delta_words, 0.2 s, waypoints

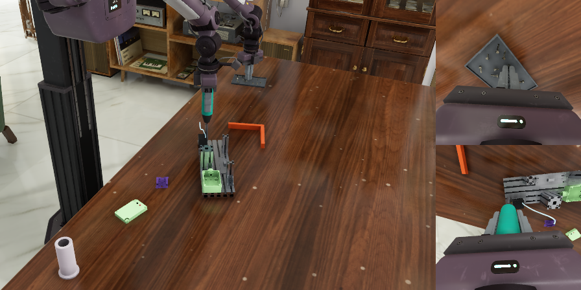R -4 705 1329, 1 100 -1, 8 -1 -100, 36. L 174 858 1901, 0 100 0, 82 0 58, 2. Base. Camera 873, 2 54 84, 100 -4 0

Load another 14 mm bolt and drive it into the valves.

R down 3 tipaway 0 close 10 L right 0 tipaway 0 close 2 B500500500
